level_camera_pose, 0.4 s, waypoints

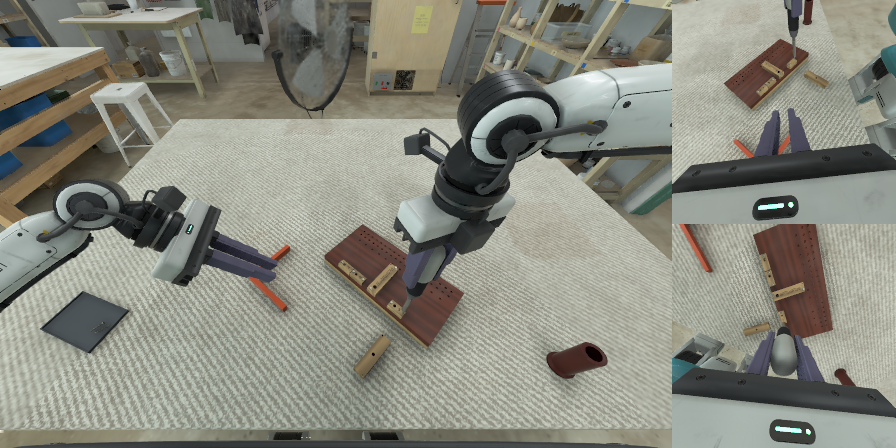R 142 350 202, 0 100 0, 94 0 34, 34. L -129 394 238, 71 71 4, 7 0 -100, 16. Base. Head 0 48. Camera 553, 0 74 67, 100 0 0
R536587301500600500594500534034 L468598309571571504507500400016 B500500500 E500500

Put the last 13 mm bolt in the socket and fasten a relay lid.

R536588300500600500594500534000 L468598309571571505507500400016
